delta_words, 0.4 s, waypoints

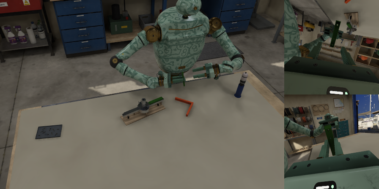R 268 987 1270, 97 -22 -8, -9 -3 -100, 17. L 349 944 1272, -95 31 8, -9 -2 -100, 62. Base. Camera 1159, 0 66 75, 100 0 0

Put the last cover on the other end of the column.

R left 75 up 19 near 48 tipnear 6 ccw 1 tipleft 26 close 17 L right 82 up 21 away 3 tipnear 8 cw 3 tipright 18 B500500500
